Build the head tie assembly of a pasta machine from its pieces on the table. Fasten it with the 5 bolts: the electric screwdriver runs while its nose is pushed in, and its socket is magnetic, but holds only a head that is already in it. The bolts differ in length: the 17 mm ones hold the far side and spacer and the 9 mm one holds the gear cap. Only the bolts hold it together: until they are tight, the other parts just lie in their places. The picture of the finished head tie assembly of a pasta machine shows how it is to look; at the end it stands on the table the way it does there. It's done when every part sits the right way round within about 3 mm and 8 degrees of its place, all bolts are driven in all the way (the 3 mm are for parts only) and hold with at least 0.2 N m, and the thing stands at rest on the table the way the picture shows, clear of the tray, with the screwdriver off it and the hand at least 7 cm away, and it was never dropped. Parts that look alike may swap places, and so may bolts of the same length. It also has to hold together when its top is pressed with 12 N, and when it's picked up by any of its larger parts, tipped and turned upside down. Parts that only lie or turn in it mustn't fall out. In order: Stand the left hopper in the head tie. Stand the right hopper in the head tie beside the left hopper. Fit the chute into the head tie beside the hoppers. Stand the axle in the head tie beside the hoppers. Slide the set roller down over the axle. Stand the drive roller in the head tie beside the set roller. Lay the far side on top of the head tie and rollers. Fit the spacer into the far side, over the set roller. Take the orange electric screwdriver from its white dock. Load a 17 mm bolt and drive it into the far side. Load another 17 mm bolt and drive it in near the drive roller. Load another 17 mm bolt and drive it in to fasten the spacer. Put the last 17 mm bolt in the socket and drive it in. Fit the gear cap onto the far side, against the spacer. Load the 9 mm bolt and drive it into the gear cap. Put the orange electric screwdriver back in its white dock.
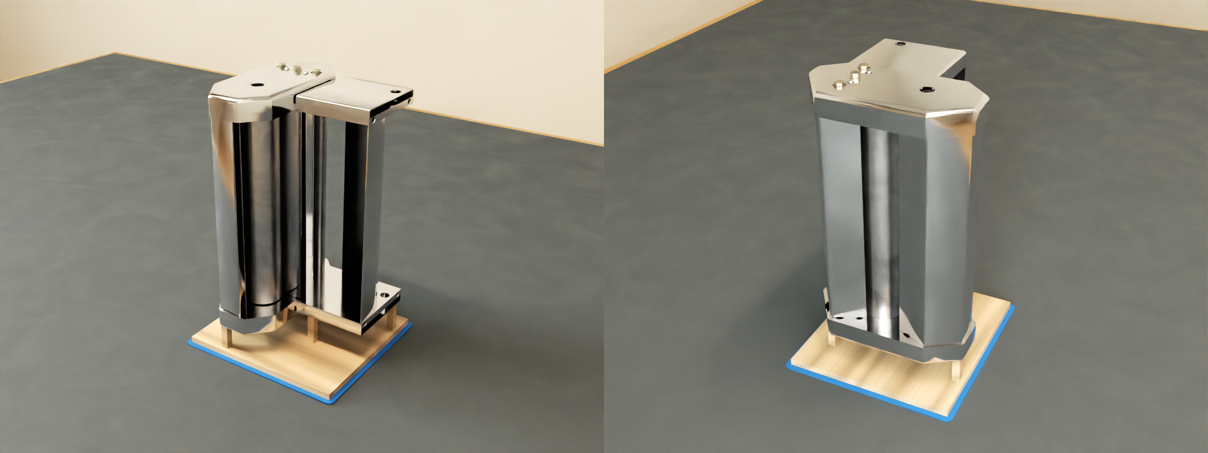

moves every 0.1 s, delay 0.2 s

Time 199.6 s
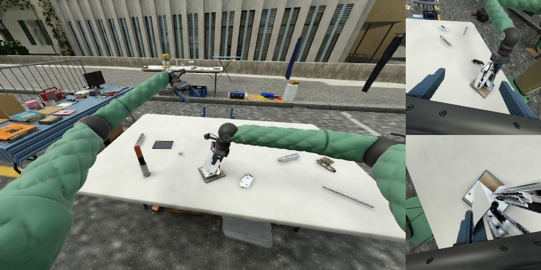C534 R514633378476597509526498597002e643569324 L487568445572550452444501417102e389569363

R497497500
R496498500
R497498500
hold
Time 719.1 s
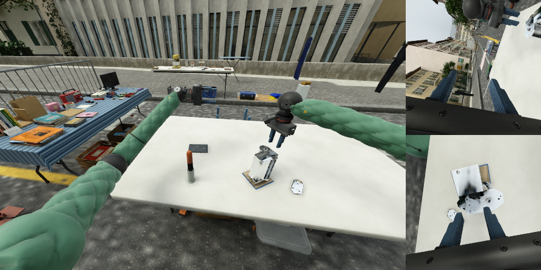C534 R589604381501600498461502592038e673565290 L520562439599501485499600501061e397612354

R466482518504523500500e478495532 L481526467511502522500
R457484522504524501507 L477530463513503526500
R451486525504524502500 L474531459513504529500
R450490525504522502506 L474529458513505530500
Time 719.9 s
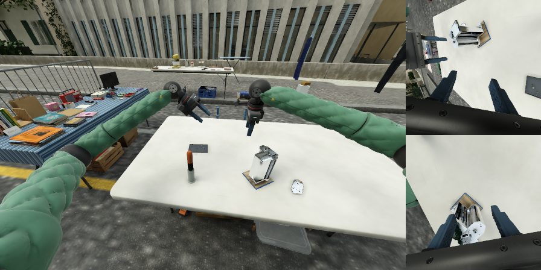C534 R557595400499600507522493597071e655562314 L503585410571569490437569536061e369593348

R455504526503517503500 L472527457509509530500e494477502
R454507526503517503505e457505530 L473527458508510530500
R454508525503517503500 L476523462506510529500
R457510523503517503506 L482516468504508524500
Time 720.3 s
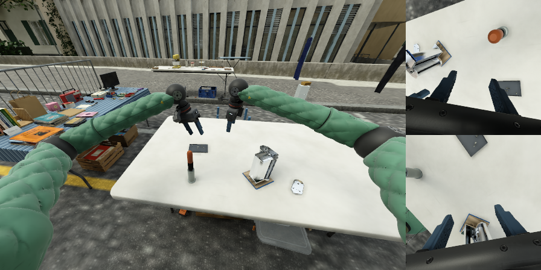C534 R536596412498599512549491587082e639563328 L490597391533594497421530553061e362581346

R457517523503517504500 L488512475502506518500
R458521523503517504505 L494507484501504511500
R460525522503518504500 L498502493
R461528521503518504503 L500499497
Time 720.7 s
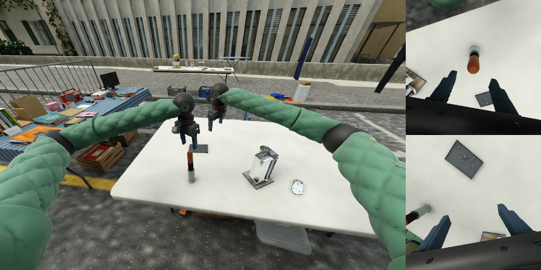C534 R517603423497599516570491571093e621566339 L483605379502600501422501562061e363576348

R464531521503518505500
R467535520504518505500
R473538518503518505500
R478539514503516505500
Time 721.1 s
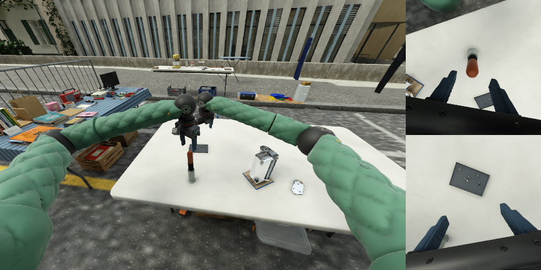C534 R500616433496598520587494548096e605573345 L482605378500600501422500563061e364576348

R484534509503514504500
R490526504502510503500
R494518502501507502500
R497511501501504502500
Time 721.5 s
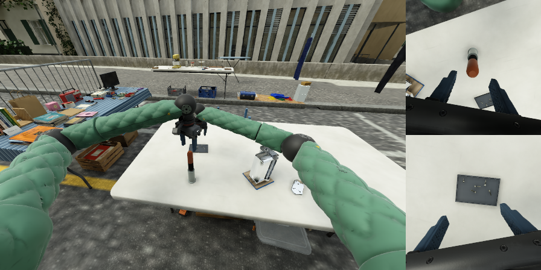C534 R490632439495597524596498527096e594583347 L483605378500600501422500563061e364576348

hold
hold
hold
hold
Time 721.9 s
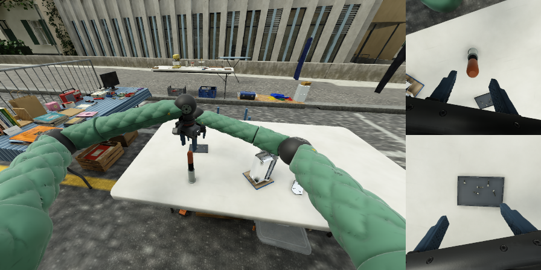C534 R489637440495597525598500522096e592586347 L483605378500600501422500563061e364576348

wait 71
L501499499
L501508499
L501519500
L502526500
L502526498
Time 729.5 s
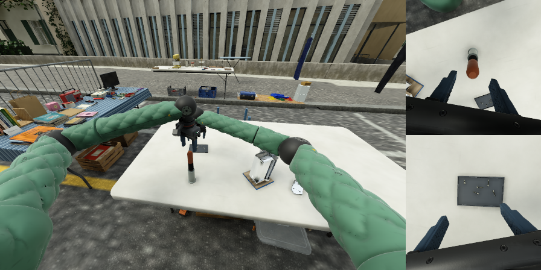C534 R489637440494597525598500522096e592586347 L483608379500600501422500563061e364576348

L502527497
L502528497
L502524498
L502519499
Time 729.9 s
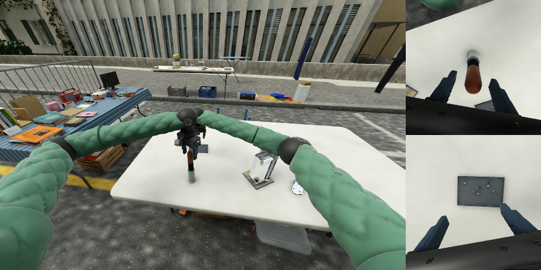C534 R489637440494597525598500522096e592586347 L483621378500600500422500563061e364582346

L502512500
L502509499
L501506499
L500503498
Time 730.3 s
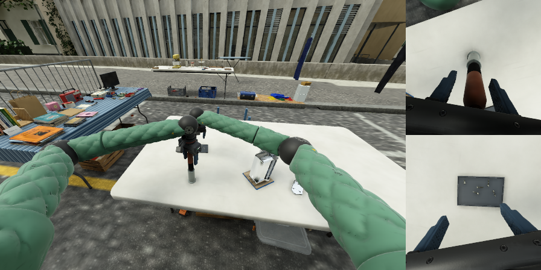C534 R489637440494597525598500522096e592586347 L484629378500600500422500563061e364586345

L500501498
hold
hold
L501498499500500500460
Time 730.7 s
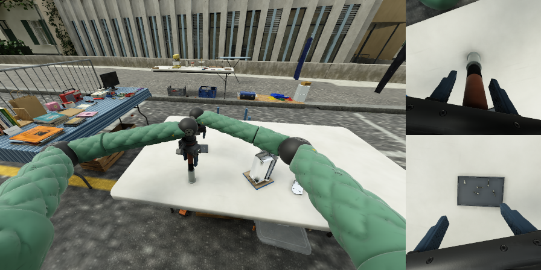C534 R489637440494597525598500522096e592586347 L483631378500600501422500563061e363587345

L501498499500500500460
L501498499500500500460
hold
L501498499500500500460
L502498498500500500500
hold
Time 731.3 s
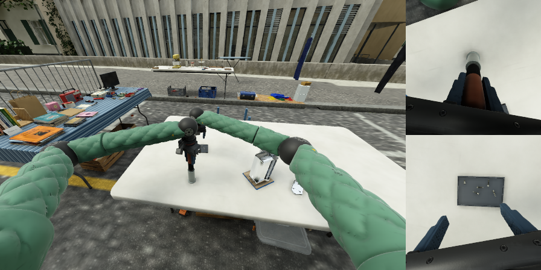C534 R489637440494597525598500522096e592586347 L483631378500600501422499563030e363587345

hold
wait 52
R501498499500500500489
R501496500500496499500 L501494498
R502491501499489497470 L501487497
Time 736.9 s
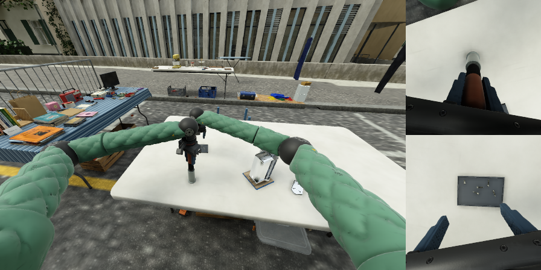C534 R489637440494597525598500522096e592586347 L483631378499600501422499563030e364587345

R502487504497481494500 L501482497
R502486507496474493479 L500480498
R503490510495470493500 L499480499
R506495513495469493480 L500479499
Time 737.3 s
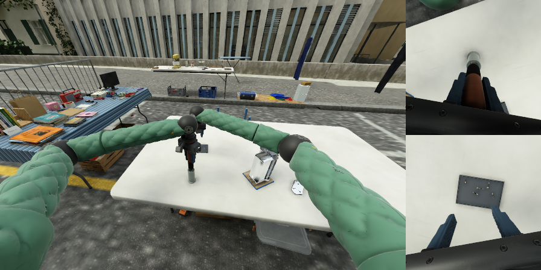C534 R489634441495597522593496538066e590583348 L483627378500600501422500563030e363586345

R507502514495469494500 L502474499
R508507515495469494483 L503467499
R508514515495468495500 L503461499e505483507
R505521513495468496500 L501460499e502470507
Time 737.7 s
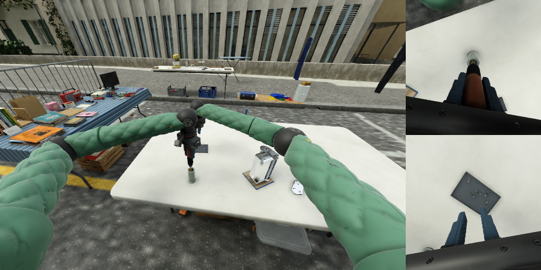C534 R491633447497599513565492576026e584577350 L483618378500600501422500563030e364582346

R504528509495471497500 L501463499e500468506
R503531505496476498500 L501470498
R503531502497482499500 L501480498
R503528501499488500500 L501491499
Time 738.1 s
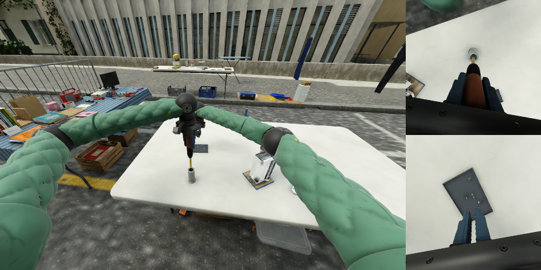C534 R494642453500600503523497597009e573578352 L483602378500600501422500563030e364569349

R501524500500493500500
R501518499
R501512499
R501507499
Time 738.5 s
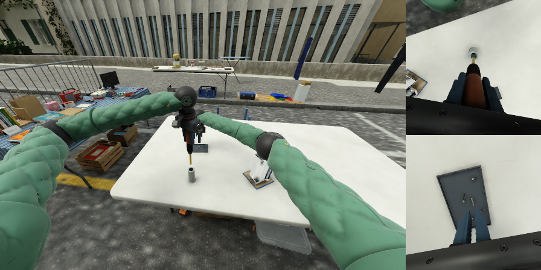C534 R495655454501600500502500600009e568583351 L483597378500600501422500563030e365567349

R501504499500500500500 L501497498
R501502499
R500501498
R500499498
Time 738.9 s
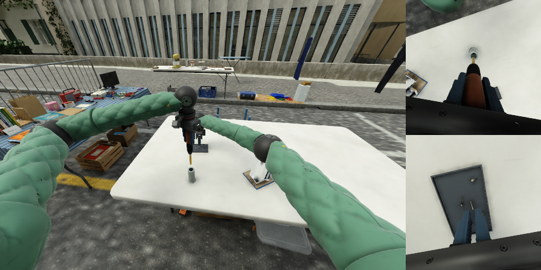C534 R495660455501600500502500600009e566586350 L483597378500600501422500563030e365567349

hold
hold
hold
hold
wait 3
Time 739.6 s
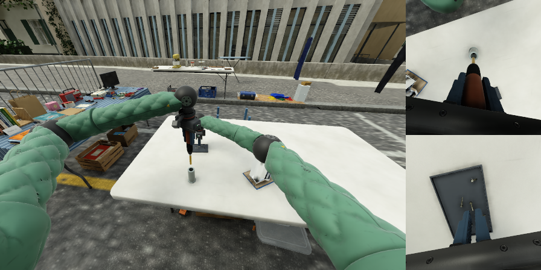C534 R495661455501600500502500600009e566586350 L483597378500600501422500563030e365567349

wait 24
R501502498
R502509498
R502512499
R501510499
R501506499
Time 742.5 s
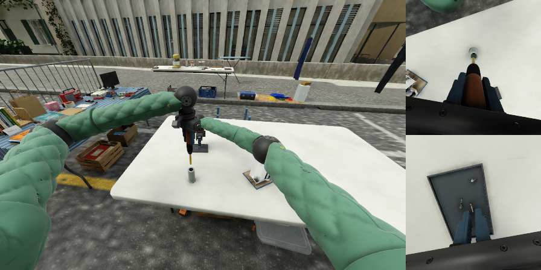C534 R495664455501600500502500600009e565587350 L483597378500600501422500563030e365567349

hold
R501498498
hold
hold
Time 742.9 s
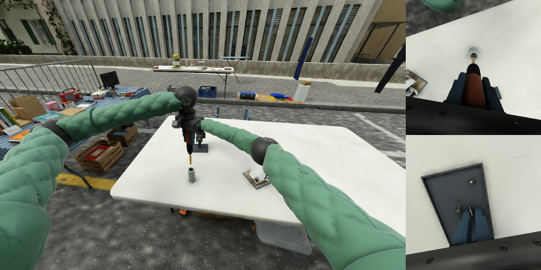C534 R495667455501600500502500600009e564589350 L483597378500600501422500563030e365567349

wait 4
R500499498
hold
R500500497
R501500497
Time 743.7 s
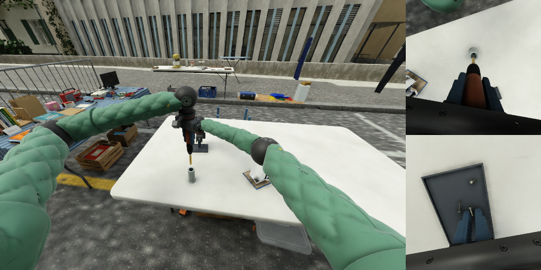C534 R495667455501600500502500600009e564589350 L483597378500600501422500563030e365567349

R501500498
R501501498
R501498498
hold
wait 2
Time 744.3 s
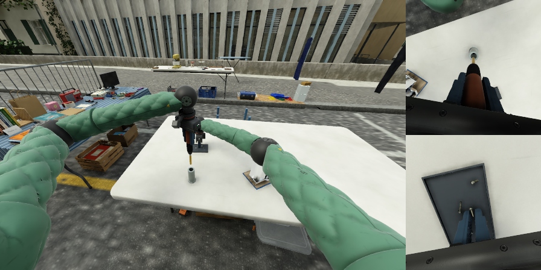C534 R495667455501600500502500600009e564589350 L483597378500600501422500563030e365567349

hold
hold
hold
hold
hold
R501498498
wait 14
R501498498500500500491
hold
hold
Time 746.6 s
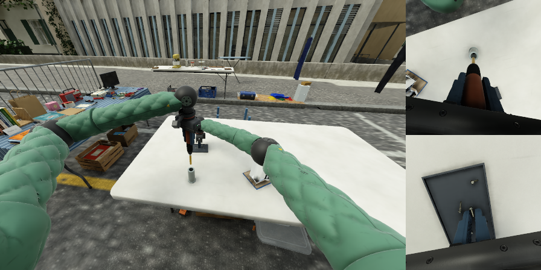C534 R495667454501600500502500600009e564589350 L483597378500600501422500563030e365567349

hold
hold
hold
hold
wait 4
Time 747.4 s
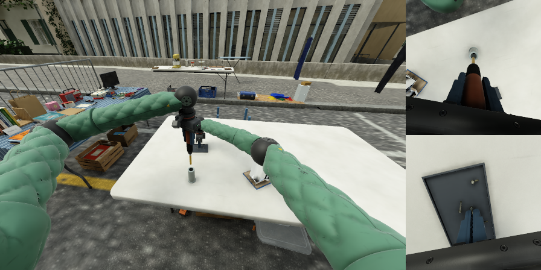C534 R495667454501600500502500600002e564589350 L483597378500600501422500563030e365567349

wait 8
R501497499
R501490499 L503495501500496499500
R502479499 L507492505501490497500
R504469498 L512487509501482496500
R505464496500499502500 L516482514501474494500
R510466495499498504500 L519479517500470492500
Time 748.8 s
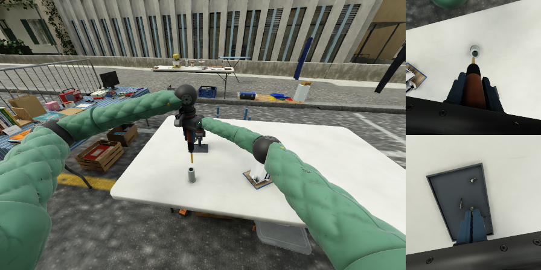C534 R495662454501600500502500600002e566587350 L485595379503600501416502554030e365567349

R517470493498498505500 L521478518500468491500
R524472490497497508500 L521479518499468491500
R531469489497496510500 L521478519498468490500
R535468488497496512500 L522477519496469490500
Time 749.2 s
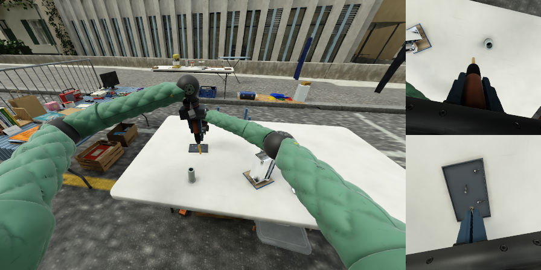C534 R500648452495600498499502600002e576582350 L493587387514599505401513510030e369566352

R535467486497495513500 L521477518495469490500e513499508
R536466485497495513500 L521477517495469489500
R535464485497495513500 L520476516494469489500
R536463486497495513500 L519475517493469489500
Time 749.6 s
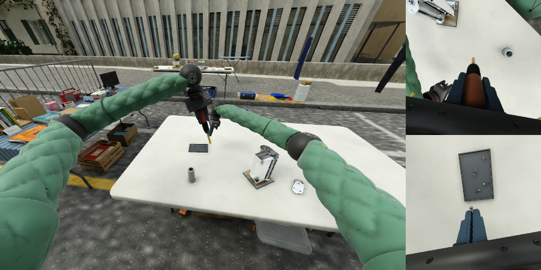C534 R515634447477597494492504600002e597580346 L502578396526596507411527463030e374564356

R535466486497495513500 L518476517492470489500
R536467486498496513500 L519476518491470488500
R537468485498496513500 L520476518490471488500
R539467485498496513500 L521476518489471487500
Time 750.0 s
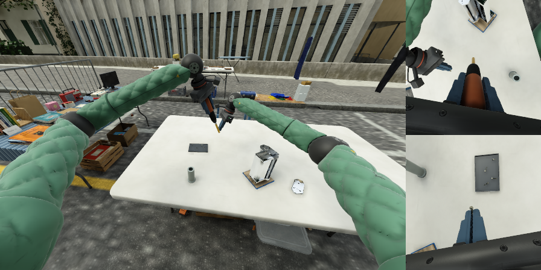C534 R530619441460591488484505598002e615580339 L510568404538592511444532423030e379563358

R540464485498496513500 L520476518488471487500
R535467485499496512500 L520477517487472488500
R530472486499496511500 L520477517487473487500
R524478488499497508500 L520483516487476488500
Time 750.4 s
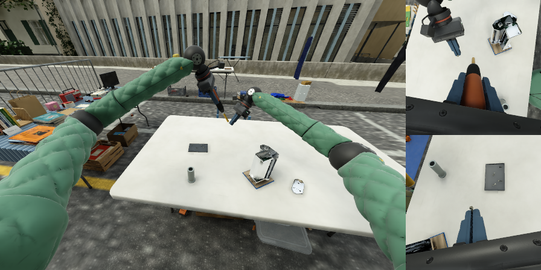C534 R547604435444581484477504597002e629581331 L519558412549586514489522403030e385562361

R517483492499498506500 L518491515489480489500
R511487494500499504500 L515499510493487493500
R508489495500499503500 L513505505497494497500
R506491496500499502500 L510507501499498499500
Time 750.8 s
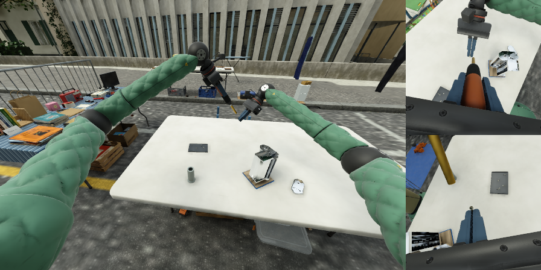C534 R556596431435574481473501596002e637582326 L528553420558580517525503403030e392563364

R505492497500499502500 L506507500
R503495498 L503504500
L502502501501500499500
L501500500
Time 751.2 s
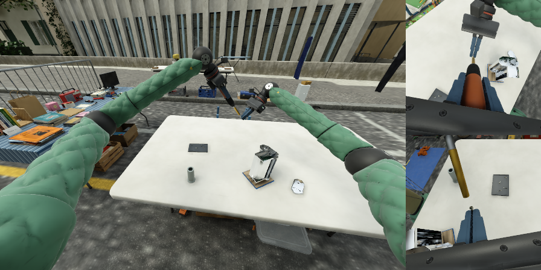C534 R559593429433572480472500596002e639582324 L532557421558579517528500404030e395565365

R499498499 L500499499
hold
hold
hold
hold
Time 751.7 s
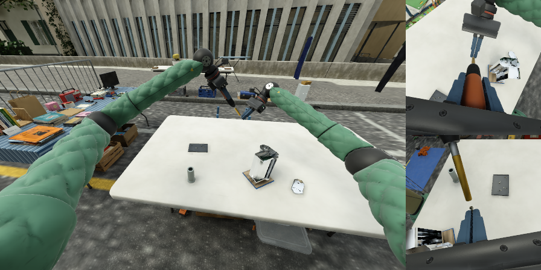C534 R559593429433572480472500596002e639582324 L533557421559579518528501404030e396566365

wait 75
R497495498
R495491497
R494491497
R495492497
R497494497
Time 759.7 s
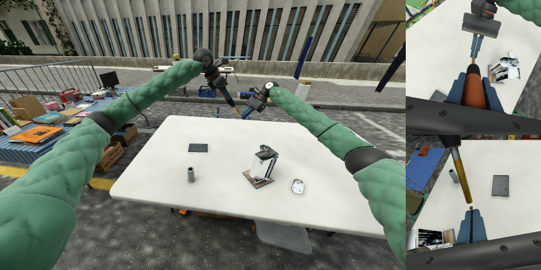C534 R558591429433572480472500596002e639581324 L533558421559579518528501404030e396566365

R498496498
R497497498
R497496498
R498496498500500501500
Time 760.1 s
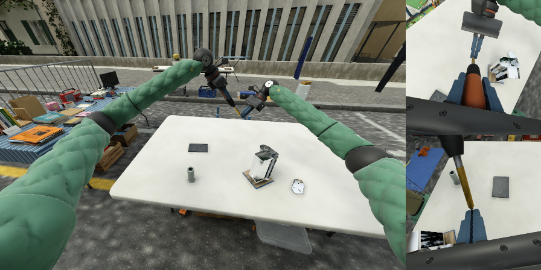C534 R557590429433572480472500596002e639581325 L533557421559579518528501404030e396566365

R499495498
R498495498
R497496499
R496496499
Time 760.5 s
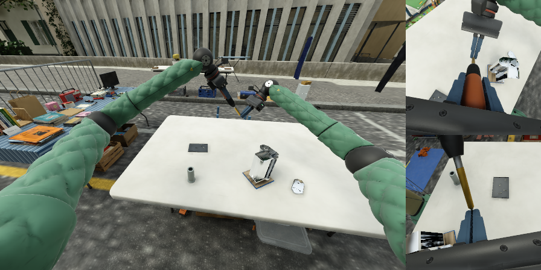C534 R557589428433572480472500596002e639581324 L533557421559579517527501404030e396565365

hold
R497495498
R497494498
hold
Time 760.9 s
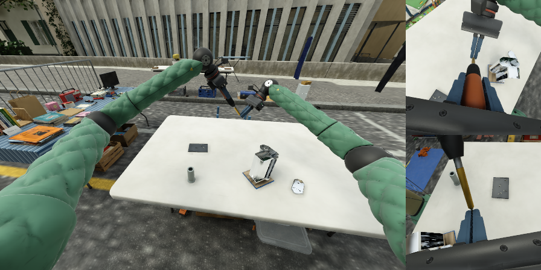C534 R556589429433572480472500596002e638581325 L533557421559579518528501404030e395565365

hold
R498497499
R499498499
hold
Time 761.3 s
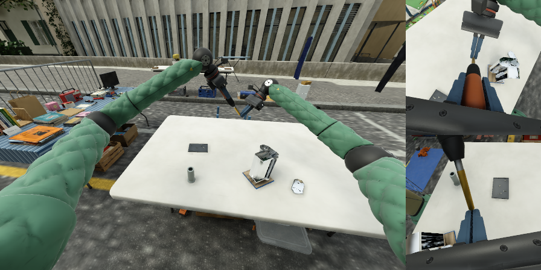C534 R556588428433572480472500596002e638580325 L533557421559579518528501404030e395565365

R499498499
hold
hold
hold
hold
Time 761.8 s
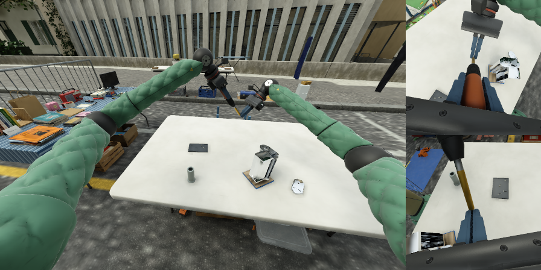C534 R556589429433572480472500596002e638580325 L533557421559579518528501404030e395565365

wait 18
R499498498
R499499499500500500514
R499499499500500500508
hold
hold
R500499499
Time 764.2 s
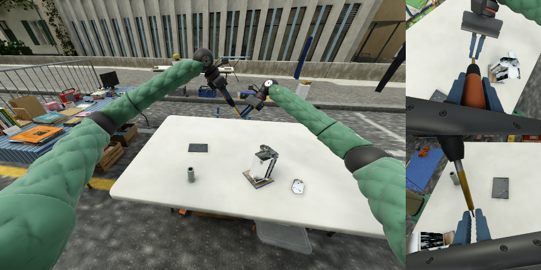C534 R556589429433572480472500596015e638581325 L533557421559579518528501404030e396565365

R505495500
R511490502
R514487503
R513488503
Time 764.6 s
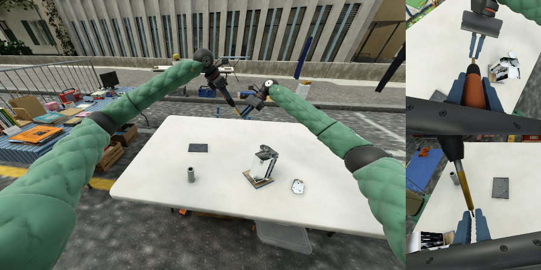C534 R557588429433572480472500596010e638580325 L533558421559579518528501404030e396566365

R509491501
hold
hold
hold
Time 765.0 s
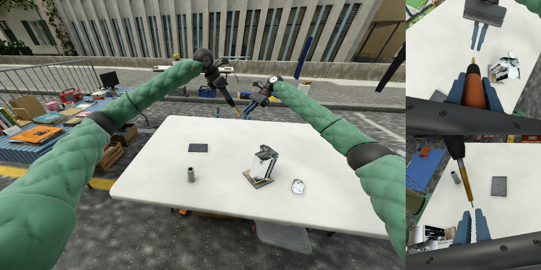C534 R563584430433572480472500596010e639578325 L533558421559579518528501404030e396566365

hold
R499498499
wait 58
R502495500 L498494497499499500500
R510486503 L496487492497497501500
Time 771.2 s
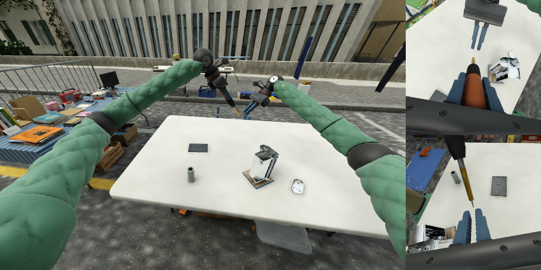C534 R563584430433572480472500596010e639578325 L533558421559579518528501404030e396566365

R519480504 L502485486494493502500
R528481501 L516492479490487504500
R536486495 L531501474486482506500
R542492490 L540506471484479507500
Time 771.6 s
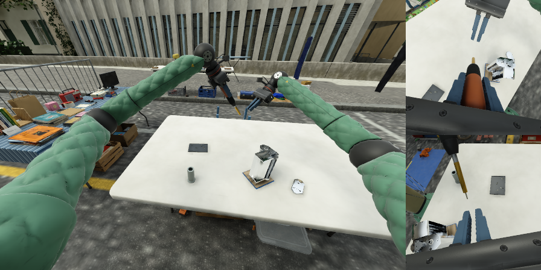C534 R569579432433572480472500596010e640575325 L534554417555582517536495407030e397562365

R541497488 L543506468484476508500
R531499488 L541506467485475508500
R518498490 L538505466487475508500
R506497495 L536504466488475508500
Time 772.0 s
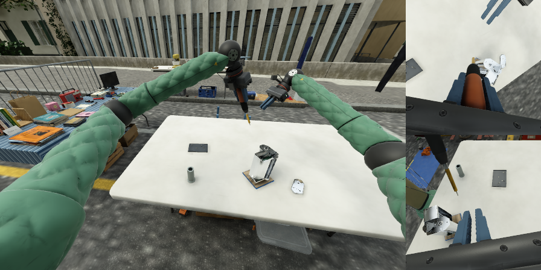C534 R586576428433571480472500596010e646573320 L551557405540591512566481427030e413555370

L538503466488474509500
L541505467489474510500
L541505469492474510500
L540505468493473510500e557482495
